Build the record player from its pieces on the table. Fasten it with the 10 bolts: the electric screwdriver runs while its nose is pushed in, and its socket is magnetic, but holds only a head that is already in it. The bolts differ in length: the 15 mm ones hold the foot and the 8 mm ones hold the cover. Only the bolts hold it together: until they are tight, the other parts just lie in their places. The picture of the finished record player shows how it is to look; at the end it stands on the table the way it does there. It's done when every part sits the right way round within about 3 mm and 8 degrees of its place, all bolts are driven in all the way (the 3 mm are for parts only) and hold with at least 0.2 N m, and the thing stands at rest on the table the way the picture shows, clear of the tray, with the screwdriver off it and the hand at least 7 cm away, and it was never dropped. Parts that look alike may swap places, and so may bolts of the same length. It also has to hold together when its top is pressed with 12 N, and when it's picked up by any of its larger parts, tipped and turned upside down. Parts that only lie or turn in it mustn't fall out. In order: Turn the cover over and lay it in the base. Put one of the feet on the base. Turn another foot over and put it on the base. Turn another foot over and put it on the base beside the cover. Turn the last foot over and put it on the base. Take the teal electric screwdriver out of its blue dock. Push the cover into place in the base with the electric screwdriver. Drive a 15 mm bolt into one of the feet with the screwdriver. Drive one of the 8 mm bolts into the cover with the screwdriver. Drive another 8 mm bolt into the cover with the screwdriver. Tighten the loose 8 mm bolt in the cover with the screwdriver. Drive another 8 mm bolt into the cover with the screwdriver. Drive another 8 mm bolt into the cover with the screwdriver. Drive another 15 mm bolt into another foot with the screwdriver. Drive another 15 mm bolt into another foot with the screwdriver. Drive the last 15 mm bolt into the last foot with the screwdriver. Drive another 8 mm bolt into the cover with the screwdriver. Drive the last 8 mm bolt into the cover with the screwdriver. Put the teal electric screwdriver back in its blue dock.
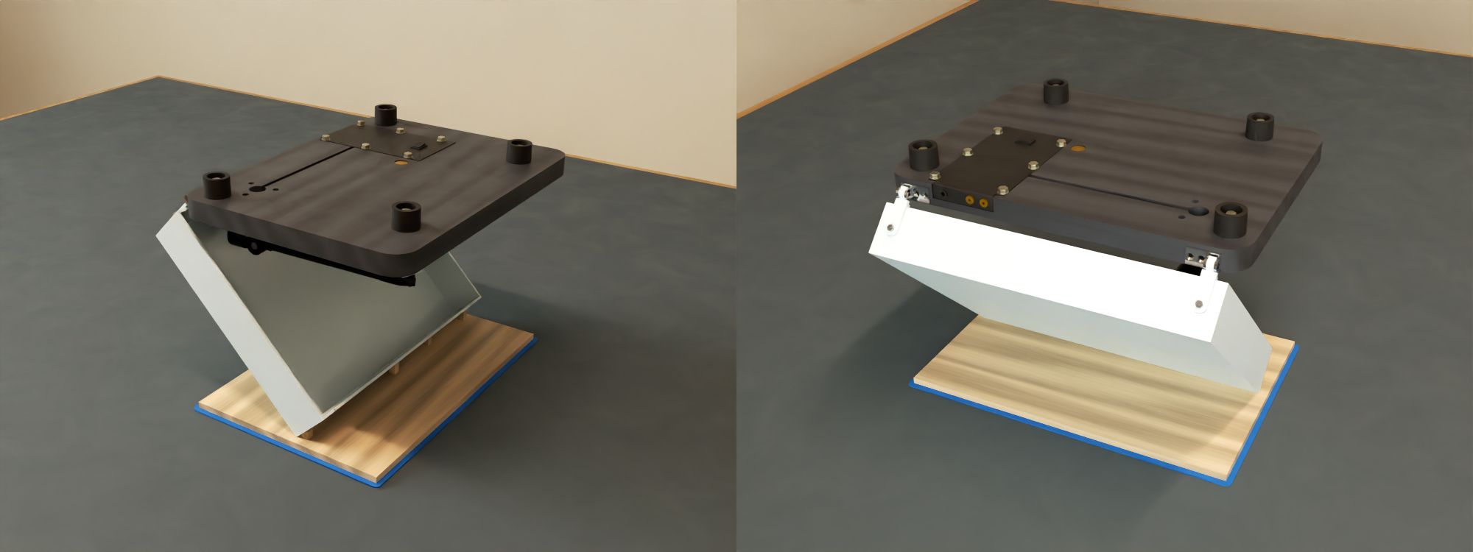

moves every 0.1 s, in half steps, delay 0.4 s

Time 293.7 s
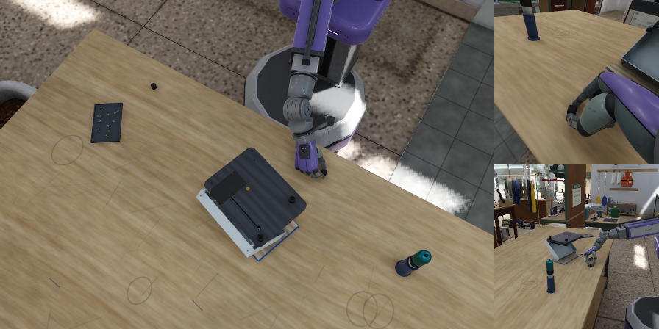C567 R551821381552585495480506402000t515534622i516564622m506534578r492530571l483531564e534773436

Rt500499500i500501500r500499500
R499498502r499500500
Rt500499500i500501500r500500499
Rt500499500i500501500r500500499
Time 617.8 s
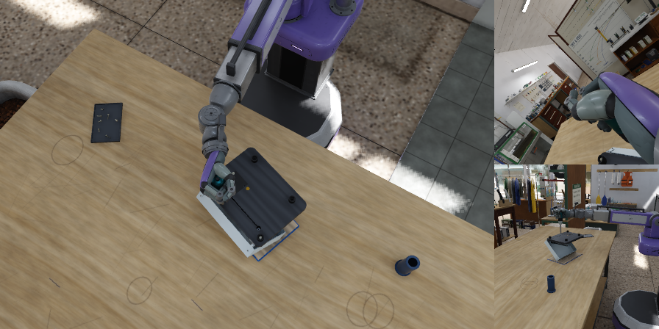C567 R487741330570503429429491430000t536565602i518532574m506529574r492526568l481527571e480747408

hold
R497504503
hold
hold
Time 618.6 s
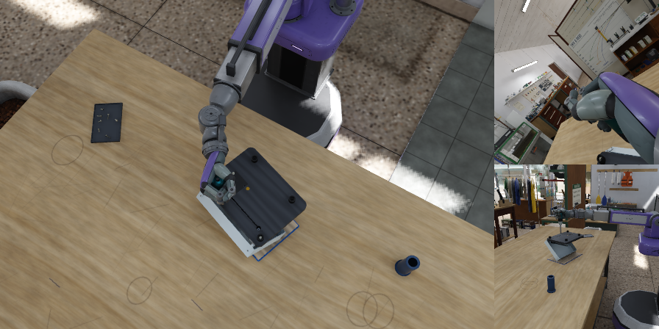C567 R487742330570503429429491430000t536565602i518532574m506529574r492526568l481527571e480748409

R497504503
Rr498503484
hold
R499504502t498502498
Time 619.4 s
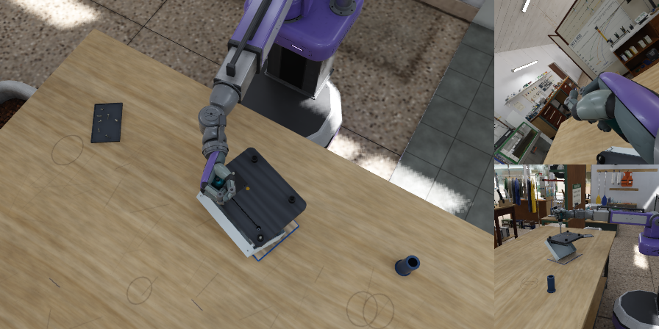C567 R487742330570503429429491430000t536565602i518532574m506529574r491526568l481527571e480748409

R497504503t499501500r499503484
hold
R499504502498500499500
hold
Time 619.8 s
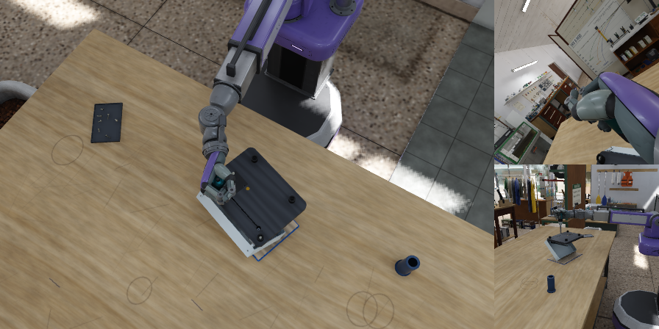C567 R487742330570503429430491430000t536566601i518532574m506529574r491526568l481527571e480748409

hold
hold
hold
hold
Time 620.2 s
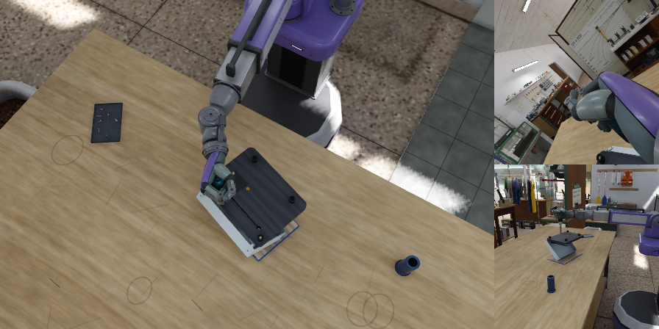C567 R487742330571503429430490429000t536565601i518532574m506529574r491526568l481527571e480748408

hold
hold
hold
hold
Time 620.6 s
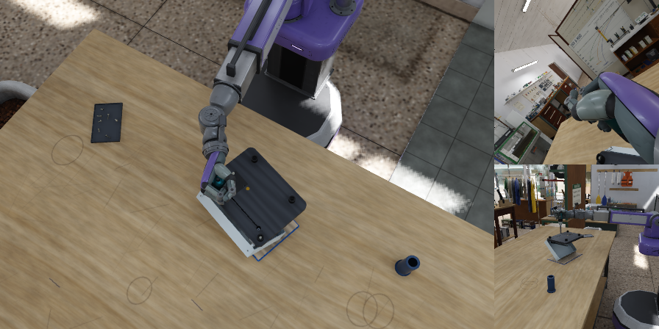C567 R487742330570503429430490430000t536565601i518532574m506529574r491526568l481527571e480748409

Rr499503484
hold
hold
R497500503
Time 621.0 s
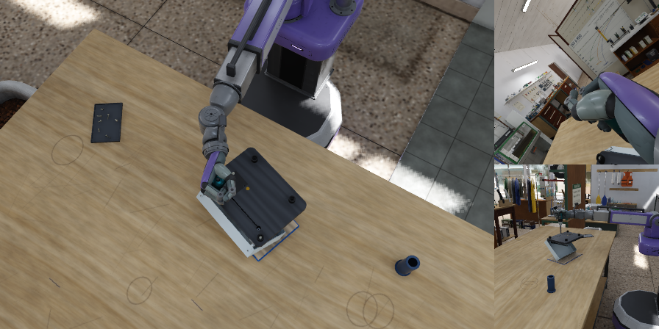C567 R487742330570503429430490430000t536565601i518532574m506529574r491526568l481527571e480748409

R497494503
R497488505
R501482512500496498500r500503484
R506476525500492498500
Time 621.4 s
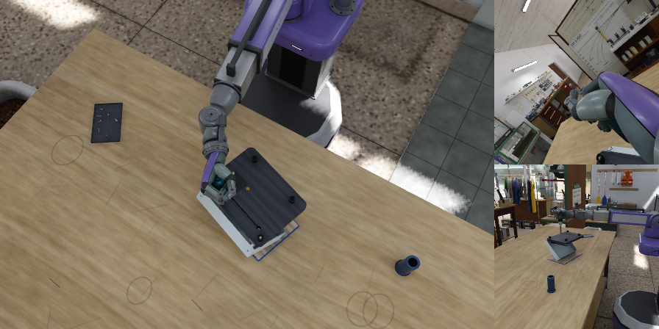C567 R487742330570503429430490430000t536565601i518532574m506529574r492526568l481527571e480748409

R511470545500486500500t498502500
R517472558500482502500
R524478570499478502500
R528486577498476500500
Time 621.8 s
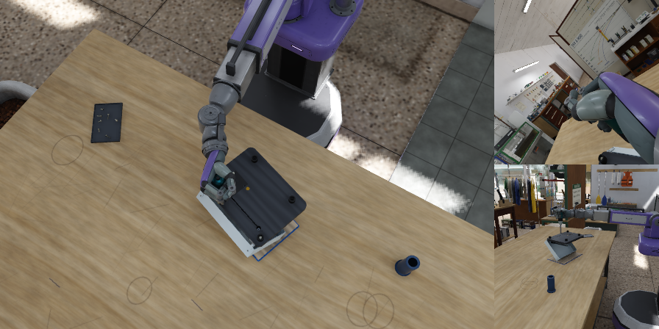C567 R487740331572502430431491429000t536565601i518532574m506529574r492526568l480527571e480747409

R525496572500478500500
R520502561500480500500
R515508544500484502500t498502498
R509512529500490502500
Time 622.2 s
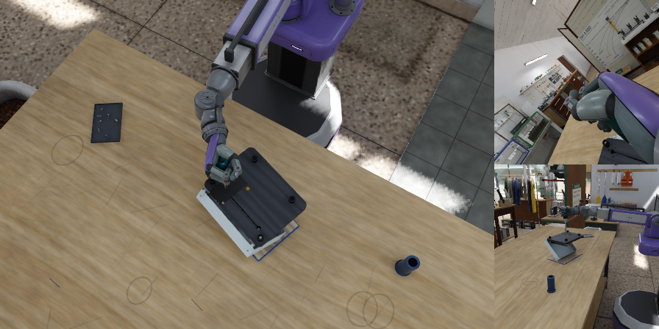C567 R492736343580501439440490421000t536565602i518532574m506529574r492526568l480527571e479743417

R506510515500494500500
R502506508t499502499
R499502504r499503485
R499500502
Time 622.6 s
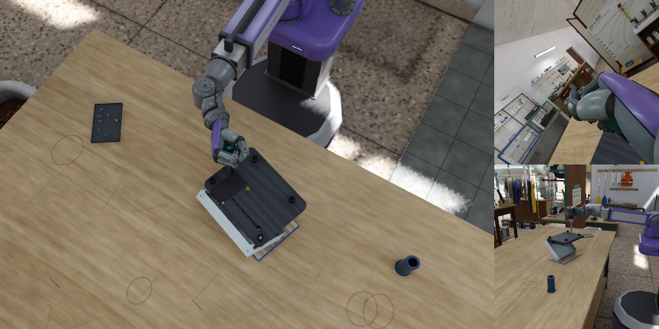C567 R496737354586501449449490414000t536565602i518532574m506529574r492526568l480527571e478744426

hold
hold
hold
hold
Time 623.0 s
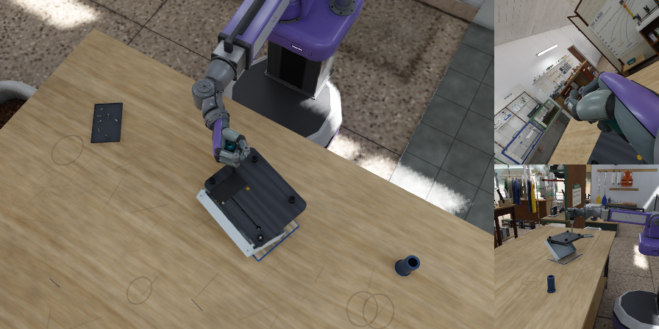C567 R496738355587500450451490414000t536565601i518532574m506529574r492526569l480527571e478746427

hold
Rt499503499r500503484
hold
hold
hold
Rt498502499
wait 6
R499500504
R498502507
R497502505
R499502502
R499504502
R499504502
R499504504
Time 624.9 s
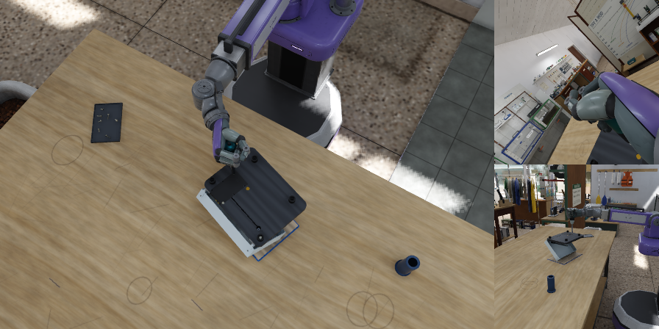C567 R496739355587500451451490414000t536565602i518532574m506529574r492526568l480527571e478747427

hold
R499498502500500500500
hold
Rr499503484
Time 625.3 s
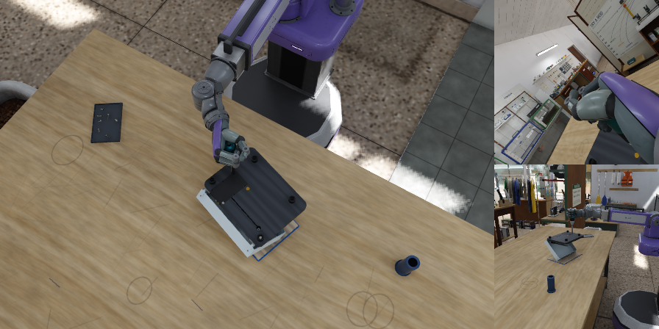C567 R496740355587500451451490414000t536565602i518532574m506529574r492526568l480527571e477748427

hold
hold
hold
hold
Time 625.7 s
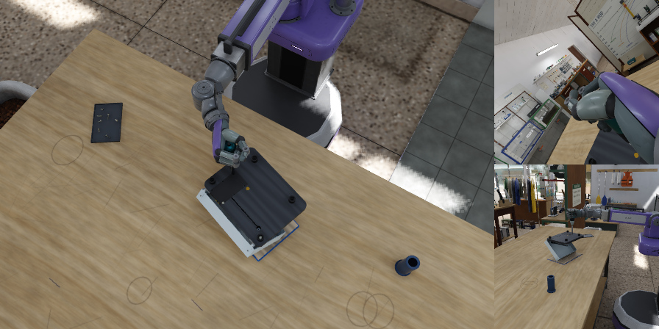C567 R496740356587500451451490413000t536565602i518532574m506529574r492526568l480527571e477748427

R500498502500500502500t498502498
R500502502
R499504502
R499506502
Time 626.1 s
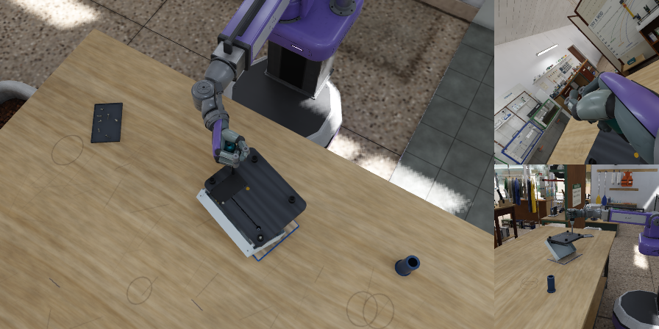C567 R496740356587500451451490413000t536565602i518532574m506529574r492526568l480527571e477748427

R499506502
hold
Rt499502500
R498502500
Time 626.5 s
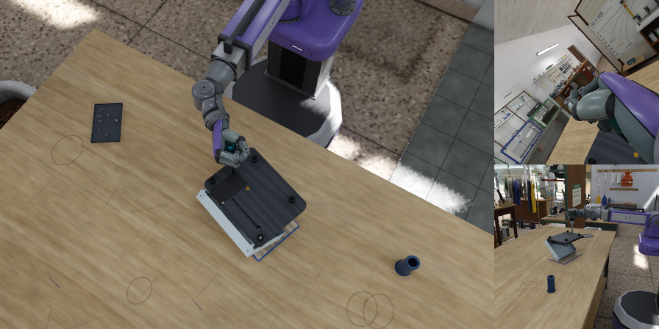C567 R496740356587501451451490413000t536566601i518532574m506529574r492526568l480527571e478748427

R499504502
Rt498502499
R497504503
hold
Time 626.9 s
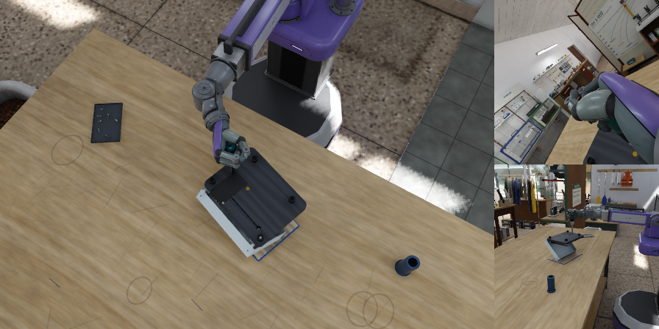C567 R496741356587501451451490413000t536566601i518532574m506529574r492526568l481527571e478748427

R498504500
hold
R497504503
R497504503
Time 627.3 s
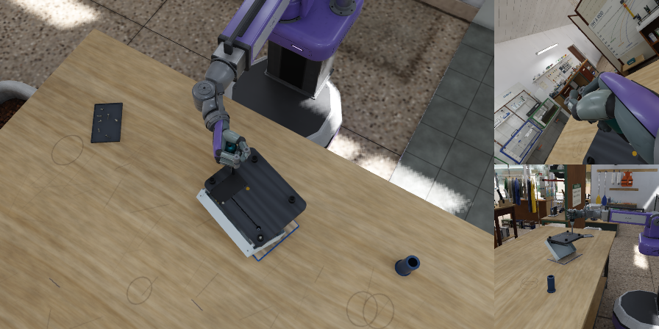C567 R497741356587502451451489413000t536565602i518532574m506529574r492526568l481527571e478748427

hold
hold
R496504501
hold
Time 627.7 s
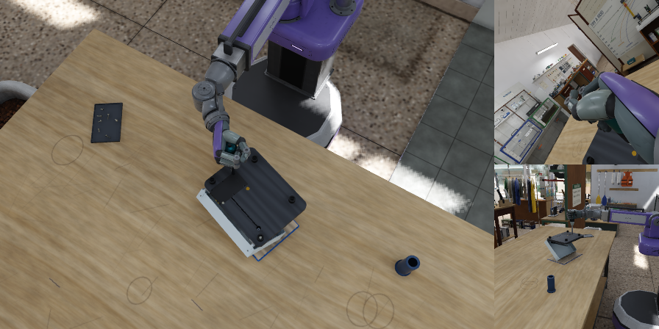C567 R497742356587502451451490413000t536565602i518532574m506529574r492526569l481527571e477749427

R497506503
hold
hold
R496504501
hold
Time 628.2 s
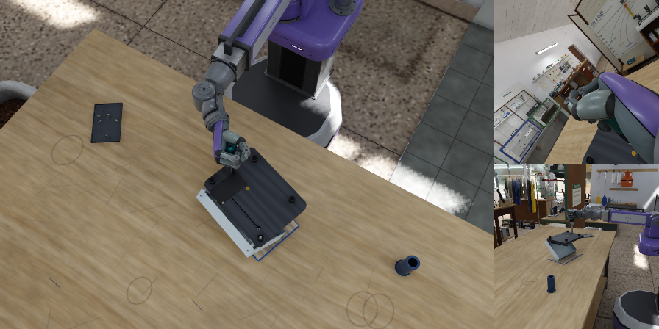C567 R497742356587502451451490413000t536565602i518532574m506529574r492526569l481527571e477749427

hold
hold
hold
hold
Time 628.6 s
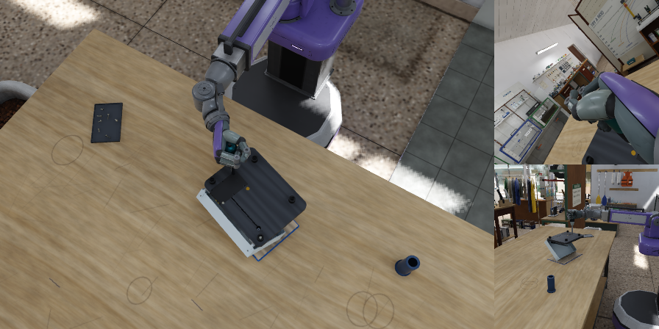C567 R497742356587502451451489413000t536565602i518532574m506529574r492526569l481527571e477749427

Rr499502484
Rl502499478
hold
hold
Rt499502499
hold
hold
hold
Rr498502484
hold
hold
hold
hold
hold
hold
Rr499503484
hold
hold
hold
hold
Rt498502499
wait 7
Rr499503484
hold
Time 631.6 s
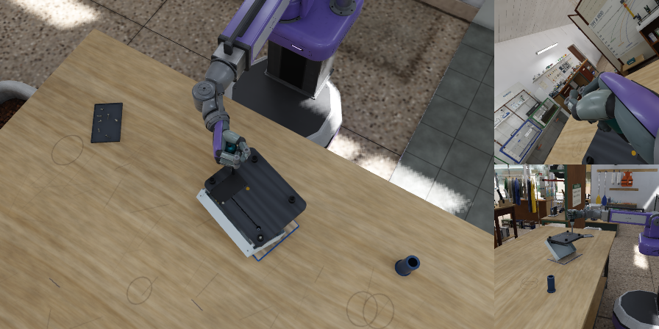C567 R497742356587502451451489413000t536565602i518532574m506529574r492526568l481527571e477749427

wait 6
Rl501499478
hold
hold
hold
Rr500503484l502499478
hold
hold
hold
Rt498501500r499502484
hold
hold
Rt498502499
hold
Rr499502484
hold
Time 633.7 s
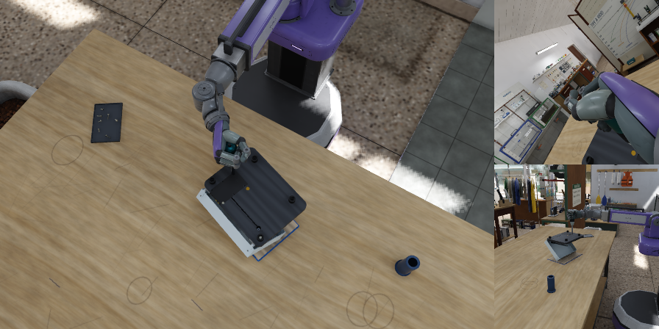C567 R497742356587502451451489413000t536565602i518532574m506529574r492526568l481527571e477749427

Rr498502484
hold
hold
hold
Rl502499478
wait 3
Rr499503484
hold
Rt498503498
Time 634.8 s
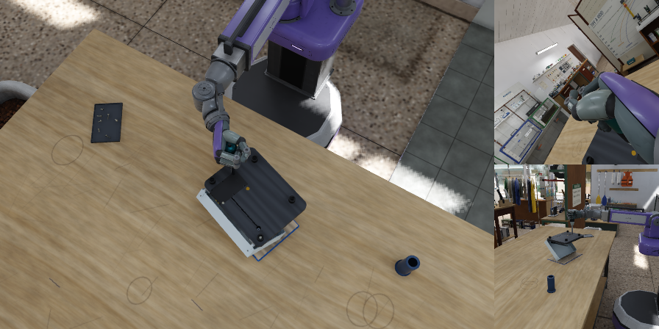C567 R497742356587502451451489413000t536565602i518532574m506529574r491526568l481527571e478749427

hold
hold
hold
Rl503499478
hold
hold
hold
Rl502499478
Rt498502499
hold
hold
Rr499503484
Rl502499478
Rt499502500
hold
hold
hold
hold
Rt498503498
hold
hold
hold
hold
Rl501499478
hold
hold
hold
Rl502499478
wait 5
Rr500502484
hold
hold
hold
hold
Rr499502484
hold
R498502500
R499496502
R497490503
R490484509
R481480513500500500500r499502484
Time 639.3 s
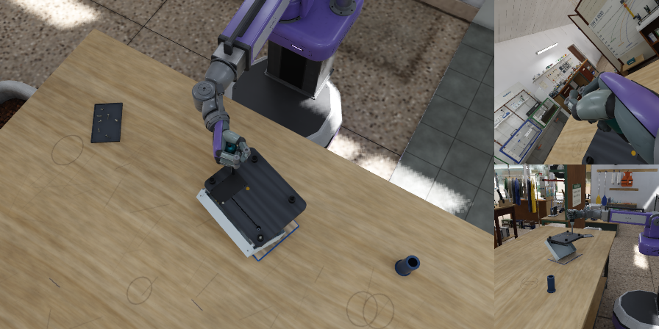C567 R497742356587502451451489413000t536565602i518532574m506529574r492526568l481527571e477749427

R465474525503498503500
R449476536504496507500
R437486545504494507500
R425498552504494507500
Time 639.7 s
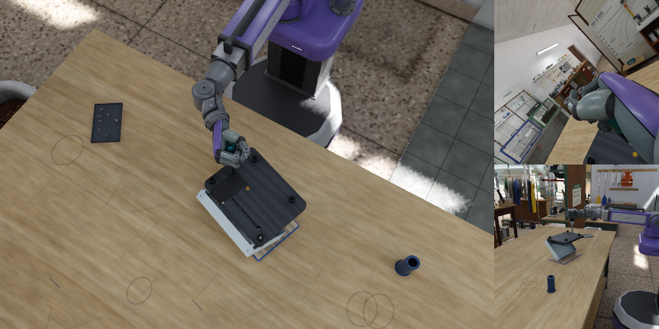C567 R496741356587501451451490413000t536565602i518532574m506529574r492526568l480527571e477748427

R419508556503494505500l503500478
R416516559503492503500
R416526559502492501500
R415534557500492502500t498502498r499503484
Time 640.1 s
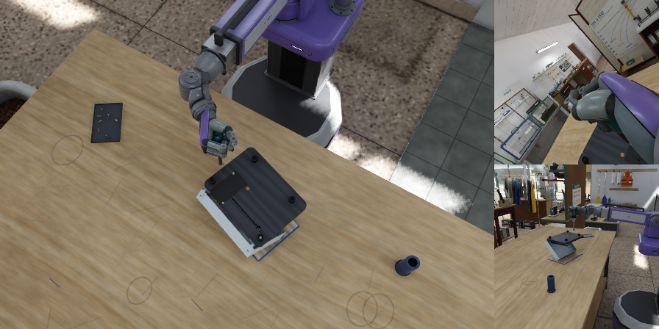C567 R487737362588505453453490412000t536565602i518532574m506529574r491526568l480527570e469744431

R417538556500492500500
R417538556500492498500
R416540559498494499500r500503484l502499478
R416542559498494499500
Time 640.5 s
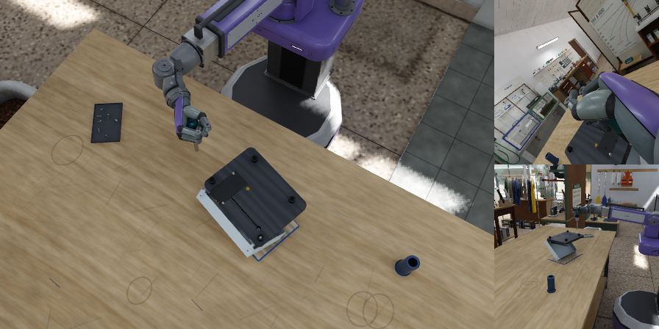C567 R471741373590507456457491410000t536565602i518532574m506529574r491526568l480527570e454745439

R414542559498492499500
R409540556498492499500
R411536556496492501500t498502500
R413536555499494502500
